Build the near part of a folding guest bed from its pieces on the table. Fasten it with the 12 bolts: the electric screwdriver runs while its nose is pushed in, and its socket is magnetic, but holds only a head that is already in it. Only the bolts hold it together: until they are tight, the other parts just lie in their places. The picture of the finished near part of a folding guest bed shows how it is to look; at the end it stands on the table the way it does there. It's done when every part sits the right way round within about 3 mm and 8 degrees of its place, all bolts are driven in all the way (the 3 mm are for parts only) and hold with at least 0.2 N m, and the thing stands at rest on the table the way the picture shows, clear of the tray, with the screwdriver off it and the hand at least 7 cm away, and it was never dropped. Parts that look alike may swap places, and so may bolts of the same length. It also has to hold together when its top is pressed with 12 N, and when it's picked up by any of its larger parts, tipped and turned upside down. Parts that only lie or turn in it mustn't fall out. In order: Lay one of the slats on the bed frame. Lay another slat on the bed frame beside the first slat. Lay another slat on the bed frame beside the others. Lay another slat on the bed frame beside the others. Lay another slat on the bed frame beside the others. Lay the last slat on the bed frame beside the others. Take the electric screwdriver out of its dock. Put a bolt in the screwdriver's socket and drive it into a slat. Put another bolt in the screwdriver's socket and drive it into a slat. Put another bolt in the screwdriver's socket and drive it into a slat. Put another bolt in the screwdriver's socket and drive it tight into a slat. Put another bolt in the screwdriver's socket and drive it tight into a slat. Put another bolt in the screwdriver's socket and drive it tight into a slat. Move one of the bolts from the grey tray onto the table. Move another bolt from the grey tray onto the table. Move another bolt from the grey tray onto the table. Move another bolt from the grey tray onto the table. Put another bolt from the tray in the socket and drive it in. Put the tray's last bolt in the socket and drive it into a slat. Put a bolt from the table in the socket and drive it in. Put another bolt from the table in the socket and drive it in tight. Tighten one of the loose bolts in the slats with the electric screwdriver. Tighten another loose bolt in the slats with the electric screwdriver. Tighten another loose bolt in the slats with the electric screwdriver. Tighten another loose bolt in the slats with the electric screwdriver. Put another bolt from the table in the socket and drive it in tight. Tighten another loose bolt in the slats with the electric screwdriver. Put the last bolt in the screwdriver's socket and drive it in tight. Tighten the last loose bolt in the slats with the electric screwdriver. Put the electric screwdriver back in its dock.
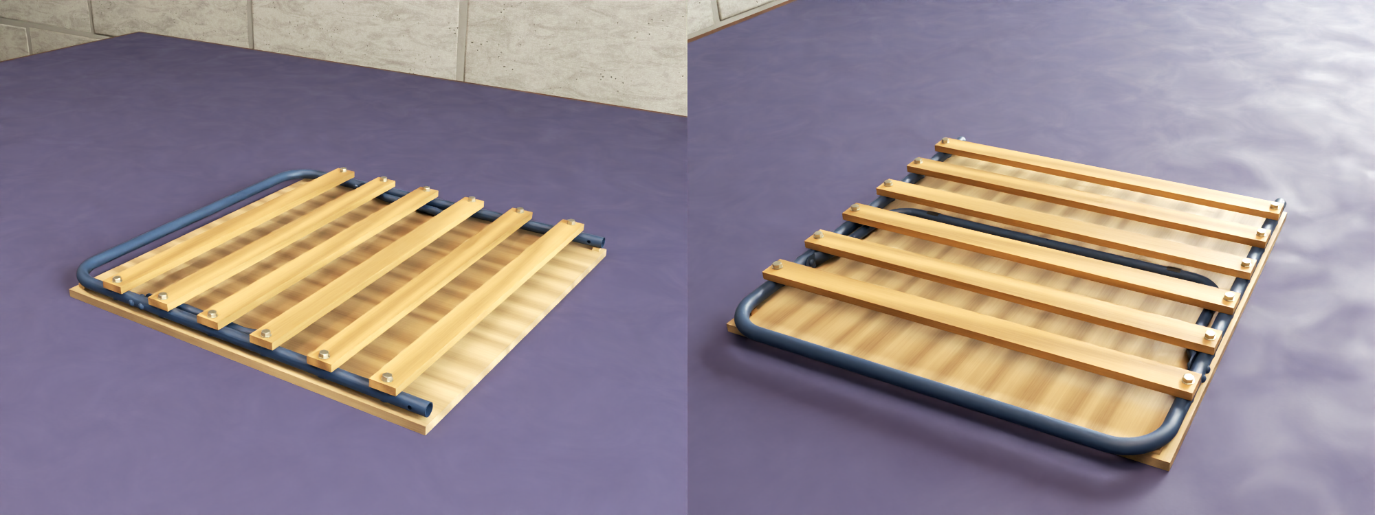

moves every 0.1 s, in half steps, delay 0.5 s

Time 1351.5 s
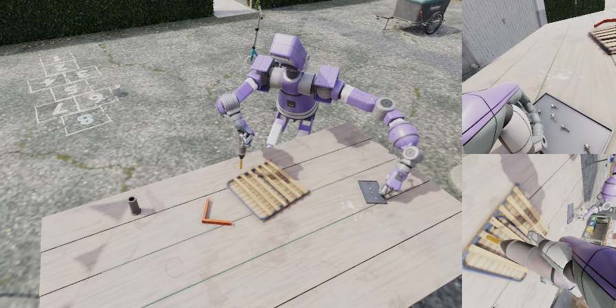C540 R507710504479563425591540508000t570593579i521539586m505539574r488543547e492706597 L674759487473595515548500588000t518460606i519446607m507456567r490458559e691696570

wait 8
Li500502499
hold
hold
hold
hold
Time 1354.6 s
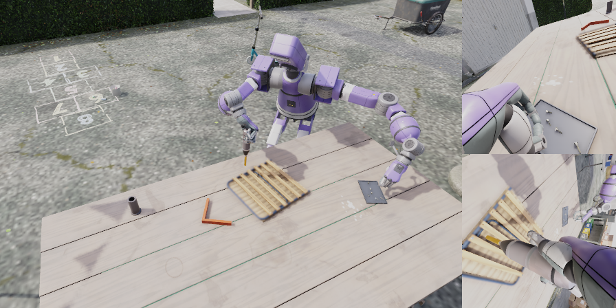C540 R516704508483563424593537510000t570593579i521539586m505539574r488543547e494705596 L673750495482597513561501579000t518460606i519446607m507457567r490459560e697689580

R597508518499492489500e502498499 L455490564473558491500
R596514516501492488500e505502497 L453494560472558493500
R591520514501492488500 L452498554471556496500
R584532509500492491500 L450500548471556500500
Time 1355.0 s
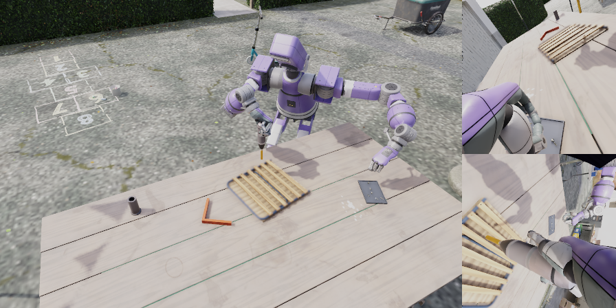C540 R536701513493563423595529515000t570593579i521539586m505539574r488543547e498710594 L667743510499600500586501551000t518460606i519446607m507457567r490459560e702682592

R571536504500494491500 L449502542470556503500
R558538501 L445504537469556506500
R547534500501498497500 L443506534471556509500e504520503
R536528496 L444506527475556512500
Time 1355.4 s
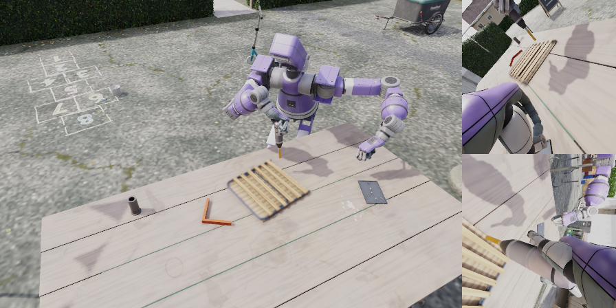C540 R557703517502563422596521520000t570593579i521539586m505539574r488543547e501711593 L657741522502598479599501511000t518460606i519447607m507457567r490459560e704681601

R529524495 L440508522474556515500
R522520494 L437512517475556517500
R518512496 L434512511475558518500
L436516504479556521500e485526441
